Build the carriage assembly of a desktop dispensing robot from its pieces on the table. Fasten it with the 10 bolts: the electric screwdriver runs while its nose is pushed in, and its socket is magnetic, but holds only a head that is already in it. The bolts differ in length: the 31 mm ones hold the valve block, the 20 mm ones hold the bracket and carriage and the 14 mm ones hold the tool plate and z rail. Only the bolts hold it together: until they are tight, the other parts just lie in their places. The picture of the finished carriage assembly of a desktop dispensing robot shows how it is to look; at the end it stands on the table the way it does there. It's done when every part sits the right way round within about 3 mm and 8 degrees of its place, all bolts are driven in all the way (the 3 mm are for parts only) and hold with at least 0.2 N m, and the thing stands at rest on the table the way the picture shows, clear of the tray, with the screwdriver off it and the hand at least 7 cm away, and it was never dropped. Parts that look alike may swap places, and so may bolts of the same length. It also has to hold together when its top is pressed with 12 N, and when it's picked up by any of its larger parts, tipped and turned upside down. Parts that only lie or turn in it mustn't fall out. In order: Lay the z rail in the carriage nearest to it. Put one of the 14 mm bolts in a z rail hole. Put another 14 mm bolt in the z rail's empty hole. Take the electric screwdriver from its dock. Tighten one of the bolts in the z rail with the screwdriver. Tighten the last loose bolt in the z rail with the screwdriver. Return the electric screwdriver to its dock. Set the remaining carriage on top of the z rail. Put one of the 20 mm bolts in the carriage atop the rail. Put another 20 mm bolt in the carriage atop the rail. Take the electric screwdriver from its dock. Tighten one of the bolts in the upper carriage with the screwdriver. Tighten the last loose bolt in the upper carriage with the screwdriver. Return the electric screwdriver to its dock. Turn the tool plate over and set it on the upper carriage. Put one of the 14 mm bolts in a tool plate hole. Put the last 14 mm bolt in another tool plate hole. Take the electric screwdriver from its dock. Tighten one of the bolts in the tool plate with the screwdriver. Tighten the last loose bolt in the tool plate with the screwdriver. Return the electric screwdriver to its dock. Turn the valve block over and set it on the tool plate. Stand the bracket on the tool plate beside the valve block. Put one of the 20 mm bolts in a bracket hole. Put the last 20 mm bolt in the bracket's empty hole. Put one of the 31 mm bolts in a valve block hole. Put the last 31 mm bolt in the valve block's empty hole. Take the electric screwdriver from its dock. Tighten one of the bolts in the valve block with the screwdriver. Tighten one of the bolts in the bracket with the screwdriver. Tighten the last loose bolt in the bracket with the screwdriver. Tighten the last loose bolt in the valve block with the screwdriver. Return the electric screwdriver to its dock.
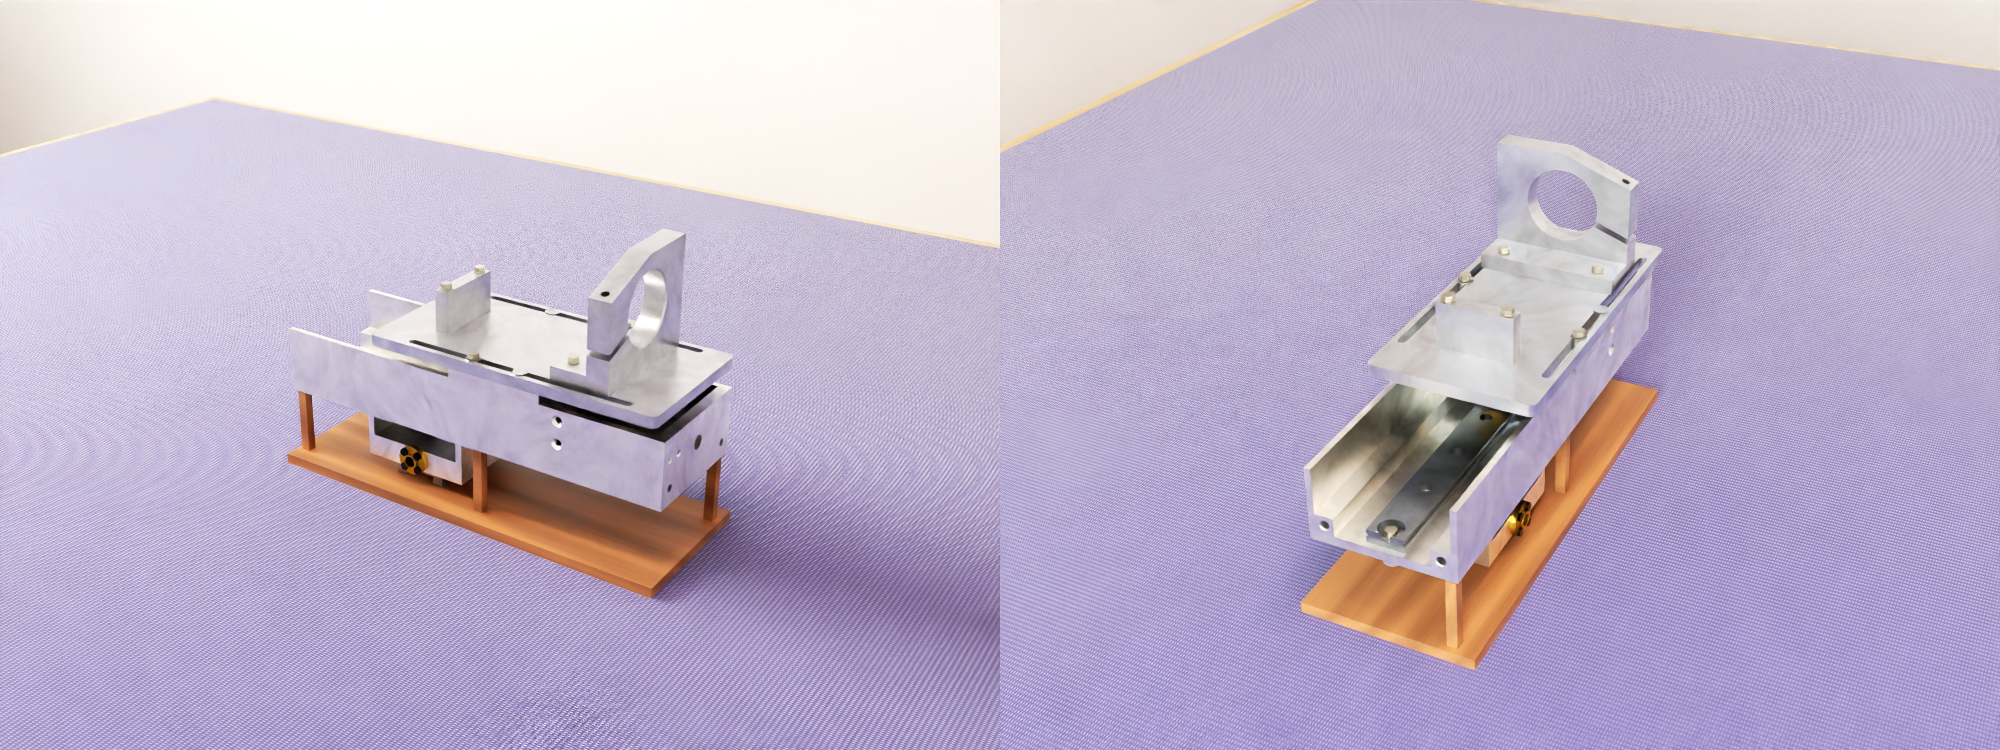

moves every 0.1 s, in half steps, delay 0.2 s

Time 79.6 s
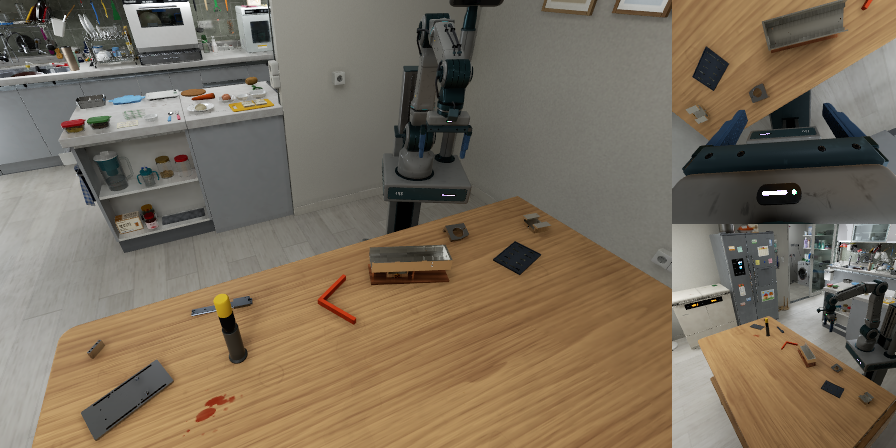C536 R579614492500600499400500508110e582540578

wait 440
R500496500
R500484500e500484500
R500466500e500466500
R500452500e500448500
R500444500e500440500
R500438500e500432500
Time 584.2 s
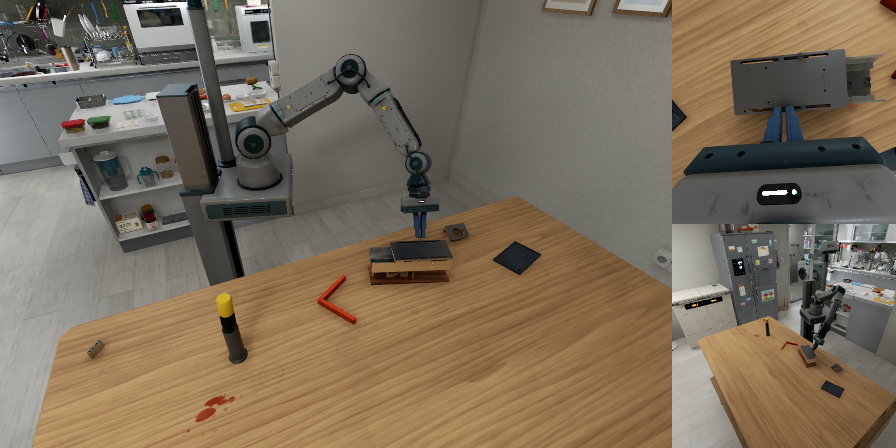C536 R567673470505589456400503494006e513565542

R496500501
hold
R498500499
R499502496
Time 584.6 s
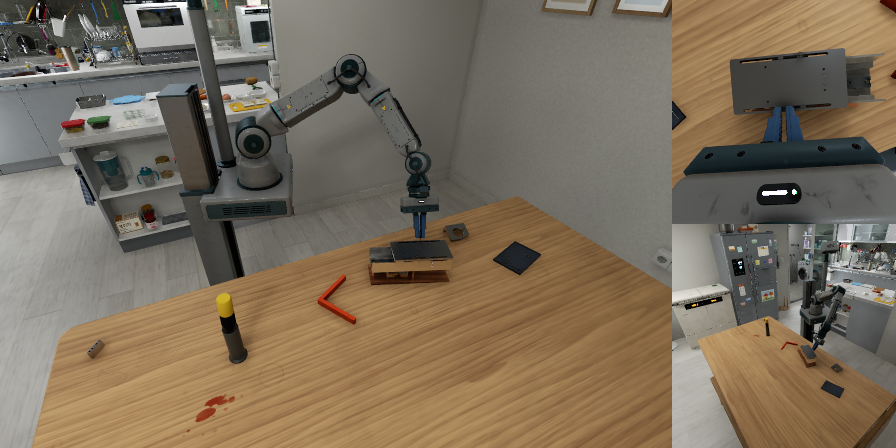C536 R566674470505589456400503494006e513565542

R501500496
R503500497
R502500501
hold
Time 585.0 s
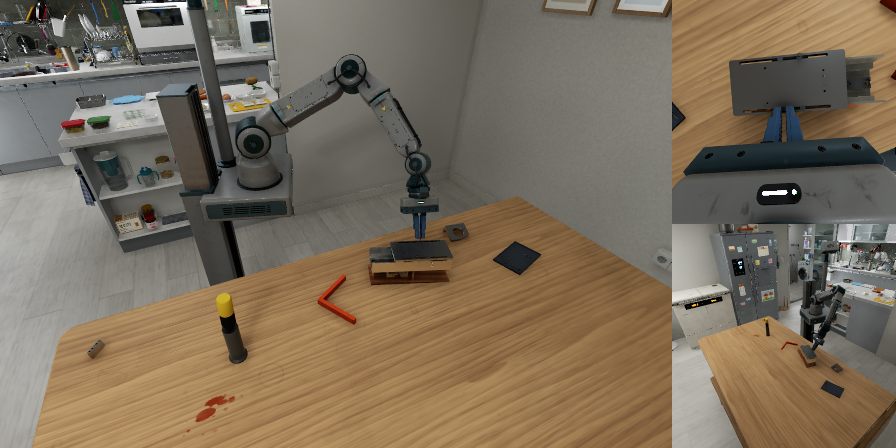C536 R566674470505590456400503494006e513565542

R501500504
R499500502
hold
R499500498
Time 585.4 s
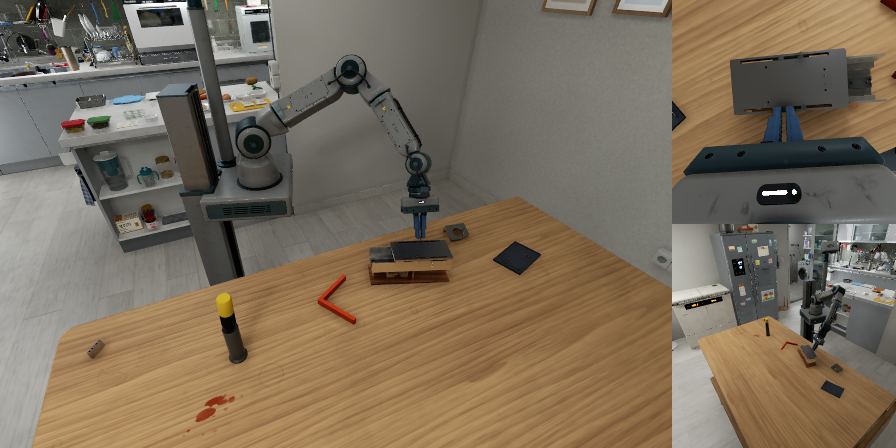C536 R567674470505589456400503494006e513566542

R499500498
hold
hold
hold
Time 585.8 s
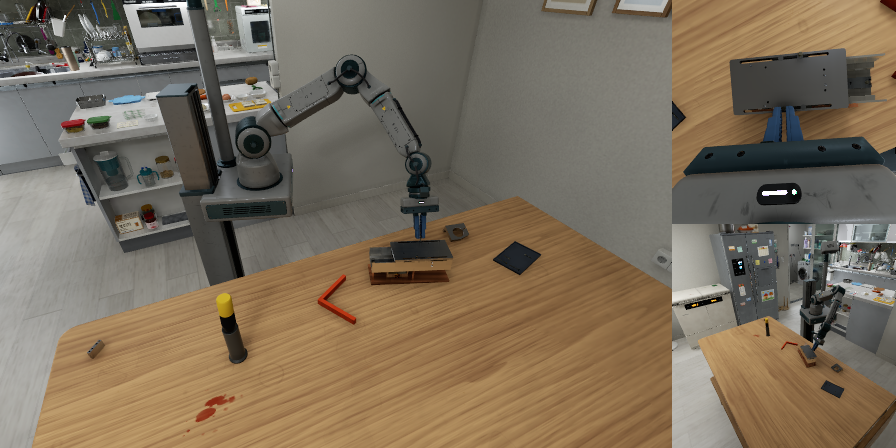C536 R566674470505589456400503494006e513566542

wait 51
R502498499
hold
R499500498
R499502498
R502502499
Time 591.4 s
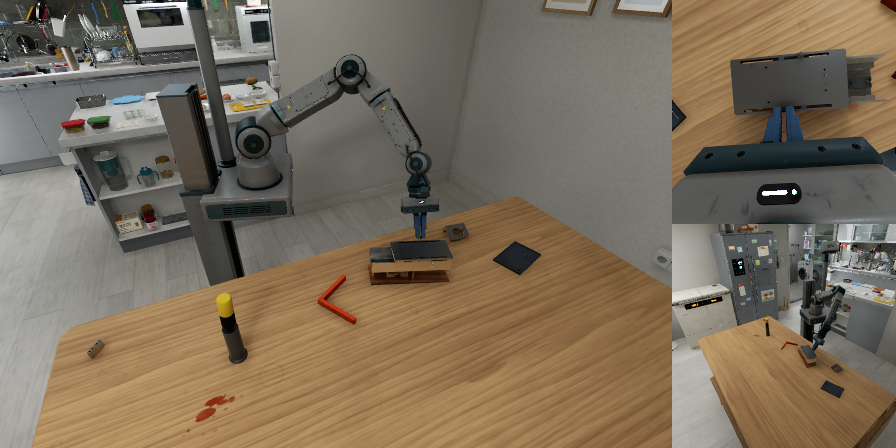C536 R567674470505589456400503494006e513566542

hold
R501500502
R499500502
R496502501
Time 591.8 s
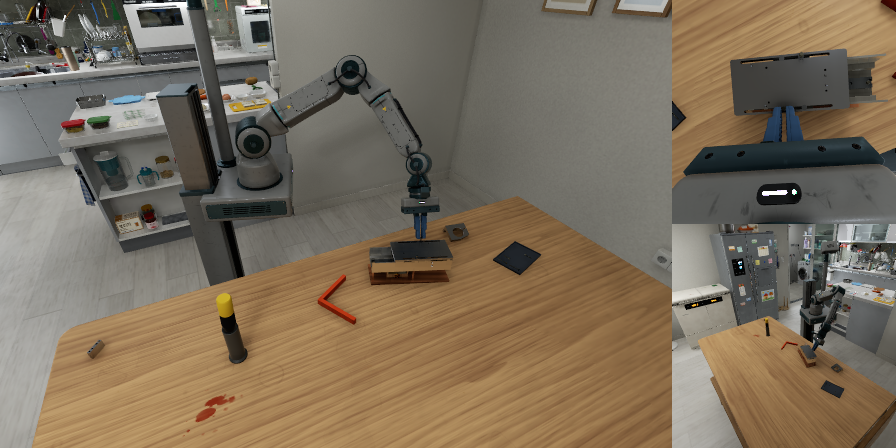C536 R567674470505589456400503494006e513566542

R496500499
R497500497
R501500496
hold
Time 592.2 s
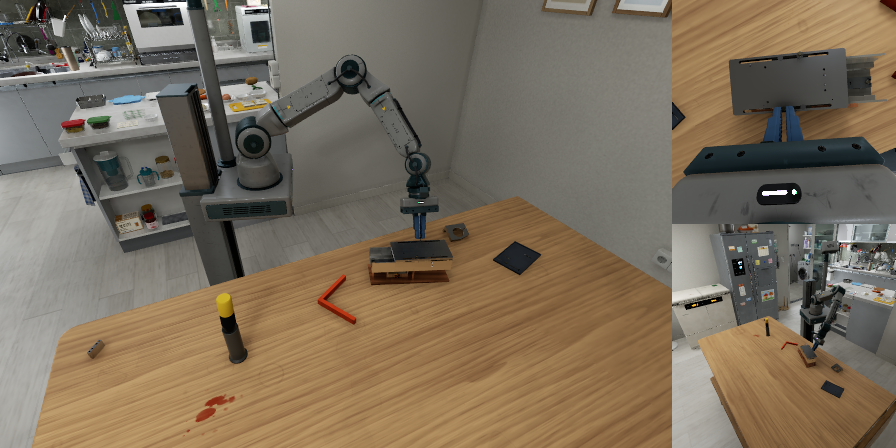C536 R566674470505589456400503494006e513566542

R502502499
R502502501
R503500503
hold
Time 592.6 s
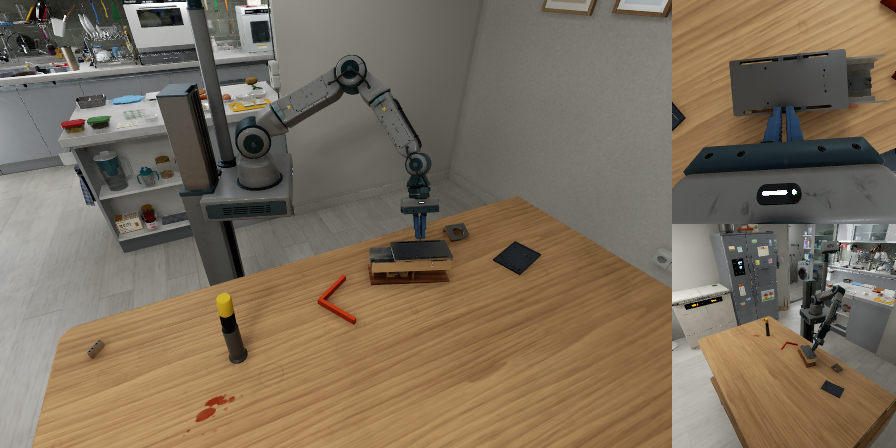C536 R566674470505589456400503494006e513566542

R499500502
R498500499
hold
hold
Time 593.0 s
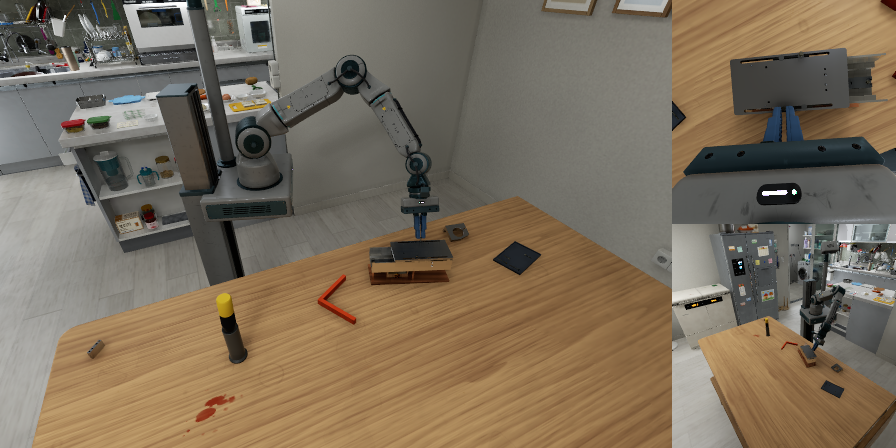C536 R567674470505589456400503494006e513566542

hold
R500500500
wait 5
R500502500
hold
hold
hold
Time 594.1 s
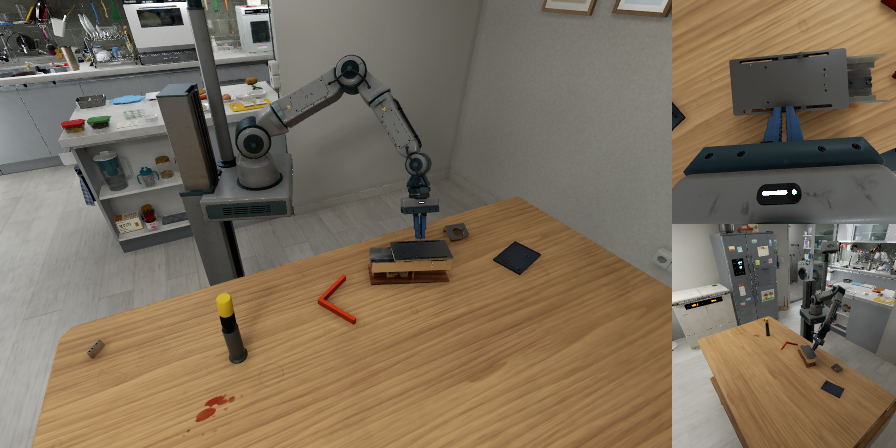C536 R566674470505589456400503494006e513566542

hold
hold
R499502498
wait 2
R500500500
hold
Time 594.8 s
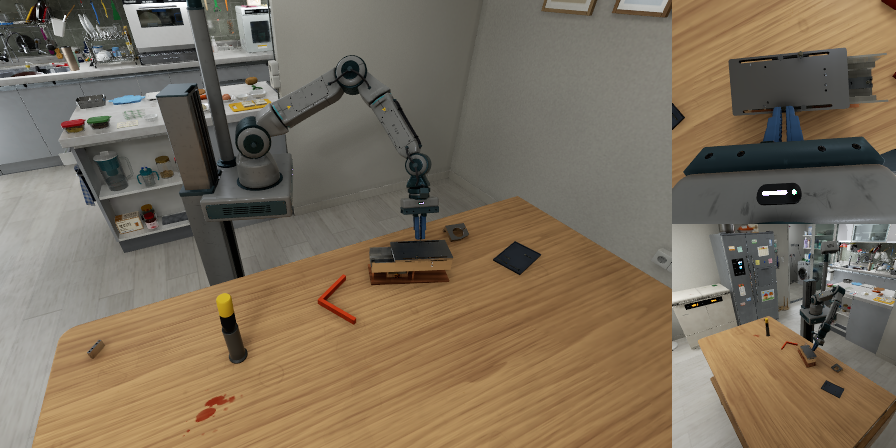C536 R566675470505590456400503494006e513566542

hold
R500502500
hold
hold
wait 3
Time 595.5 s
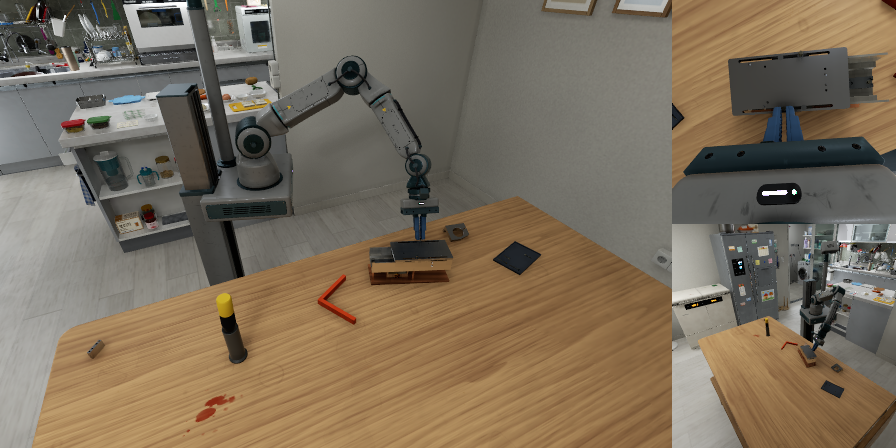C536 R566675470505590456400503494006e513566542

hold
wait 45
R500502500
R500506500
R500508500500500500514
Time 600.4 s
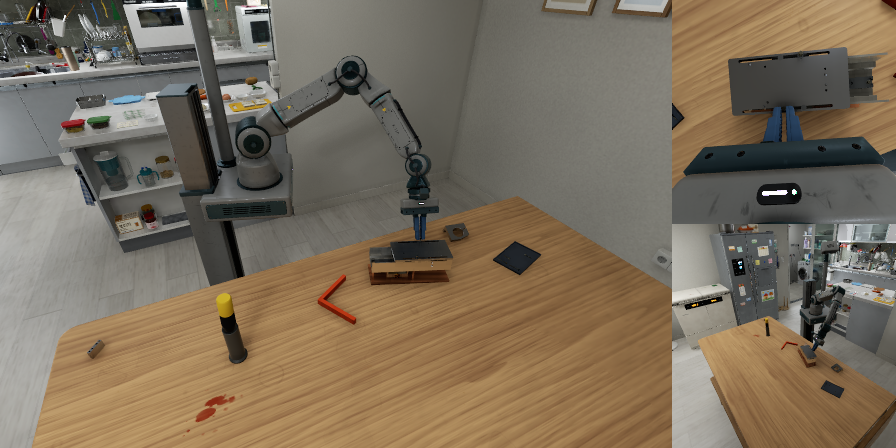C536 R566675470505590456400503494006e513566542

R500504500500500500505
hold
hold
R500494500
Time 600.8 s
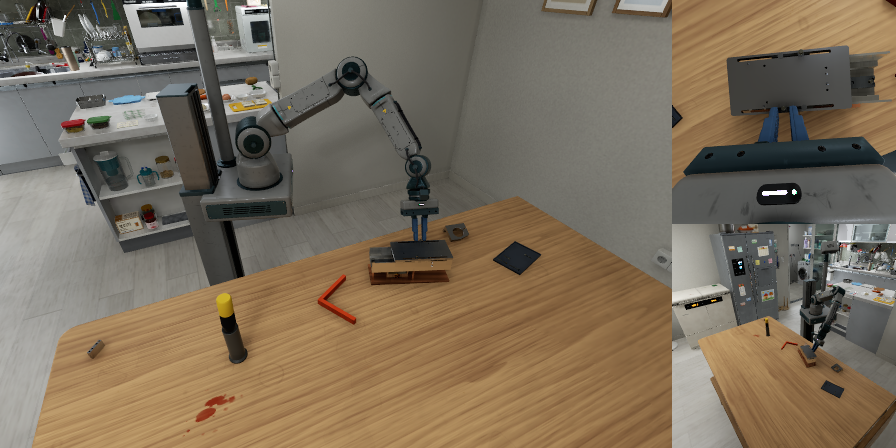C536 R567676470505589456400503494011e514567542

R500482500
R493468496
R474458482502500499500
R452456467504500501540
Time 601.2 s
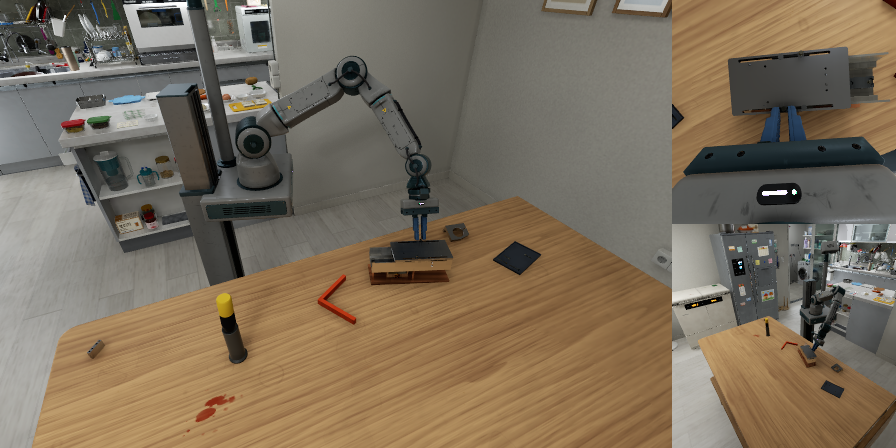C536 R567675470505589456400503494011e513566542

R429462453506502500540
R417470446506500500539
R410474443508500500500
R408476444509500502500
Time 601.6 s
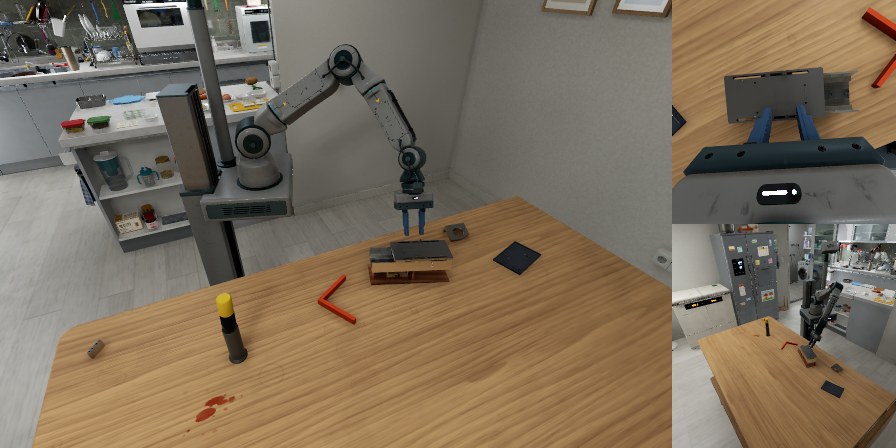C536 R558666464505591458400503495049e508556537

R412478441509502502500
R413478439509502502500
R414476440509500502500
R412476441511500501500
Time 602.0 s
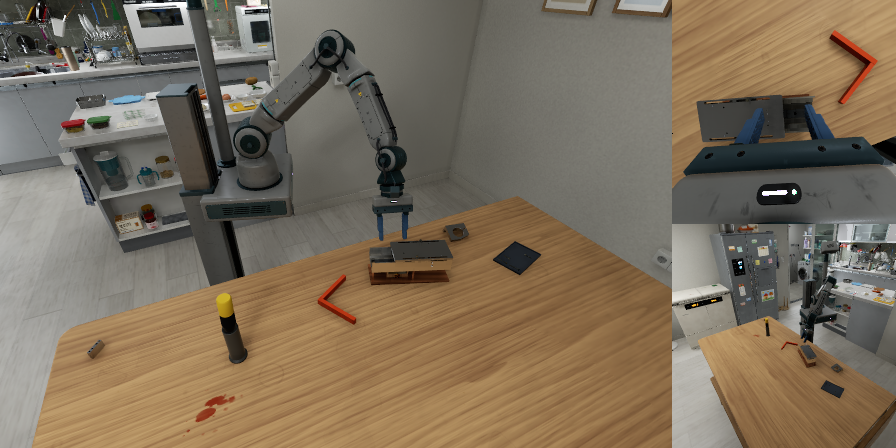C536 R542662454505592462400503495058e499545525

R408478444511500501500
R406480443511502501500
R406478443511502501500
R408476442511500501500
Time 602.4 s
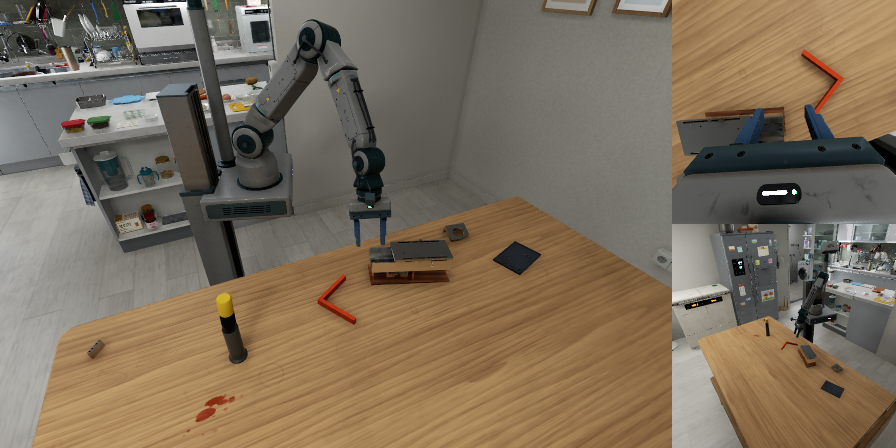C536 R524657442504595469400502495058e488537511

R409478440511500501500
R409482440511502501500
R413482439511502501500
R415480438511500501500
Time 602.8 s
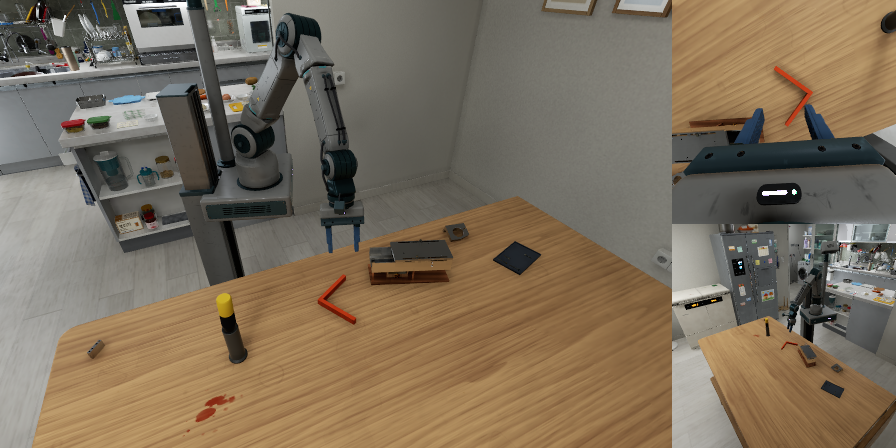C536 R502652429503597476400502496058e475533499

R413480439509500502500
R409480440509500502500
R412480441511500501500
R414478440511502501500
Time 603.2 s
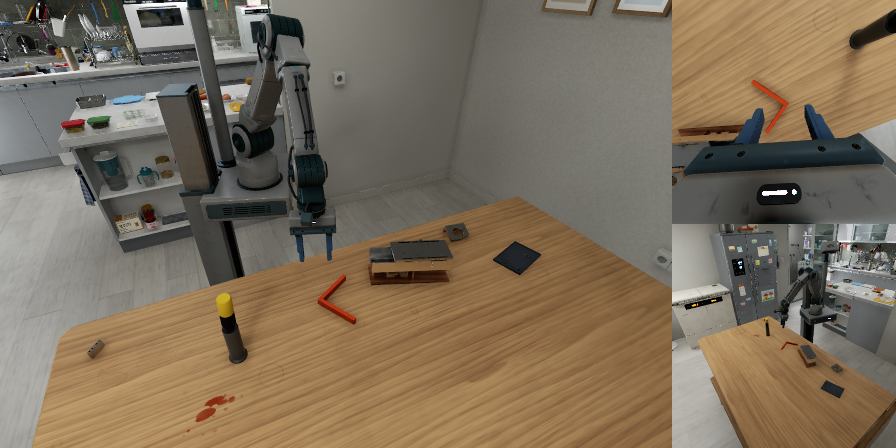C536 R484648416502599483400502496058e466532490

R412478443509502502500
R410480443509500502500
R410484443509500502500
R410488441509500502500
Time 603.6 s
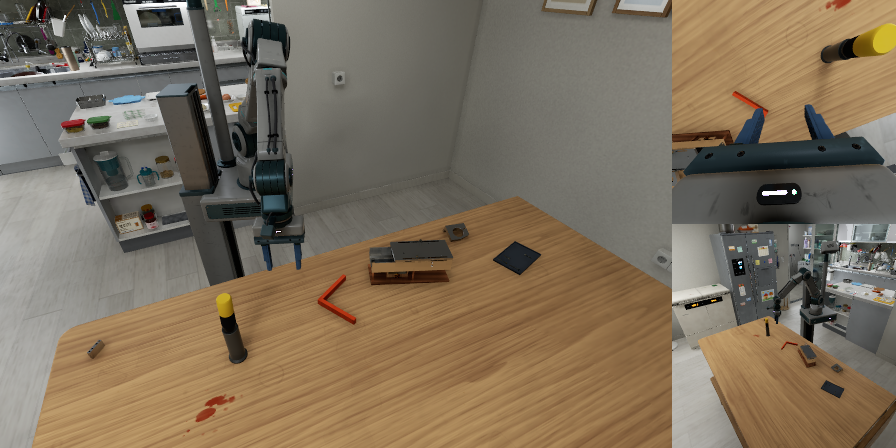C536 R466644404501600490400501497058e459534481

R408488442506500500500
R411492447504500501500
R421504453504502501500
R443516464504502501500
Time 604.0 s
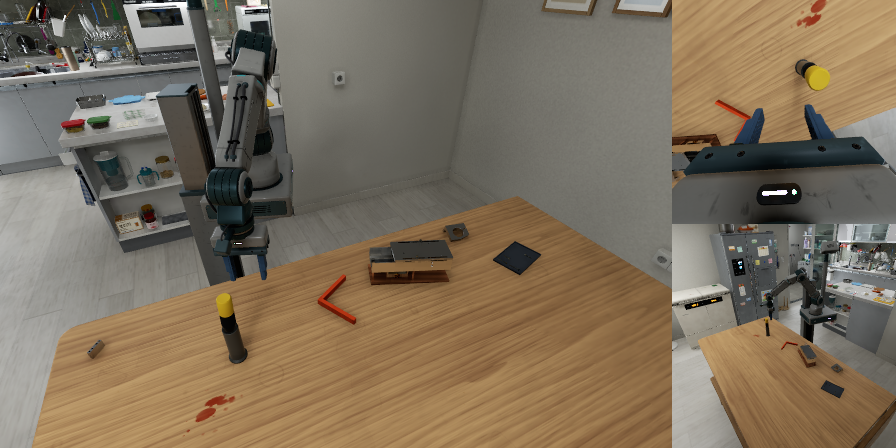C536 R447641393501600496400500497058e452539471

R467522478
R485520492
hold
hold
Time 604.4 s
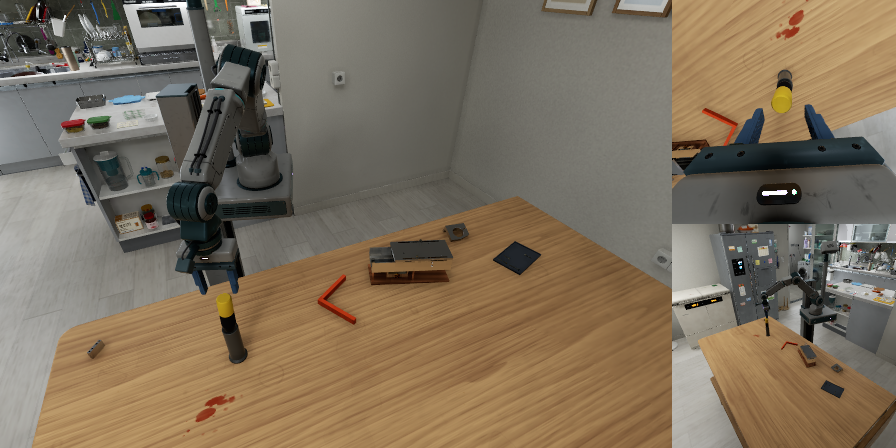C536 R435643385500600500400500498058e447545463

R500500500
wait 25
R502504499
R504510499501500502500
R506520498500498506500
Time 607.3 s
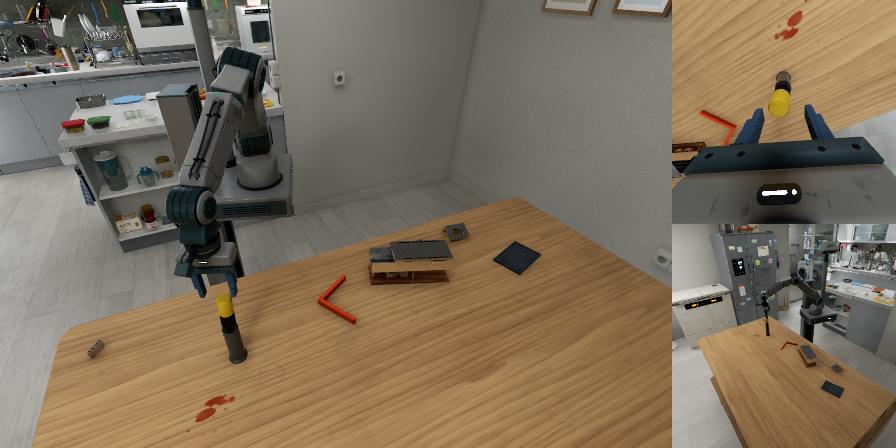C536 R434644385500600499400500498058e447546462

R506528498500498508500
R506538498500500508500
R501546498500500506500
R499552498
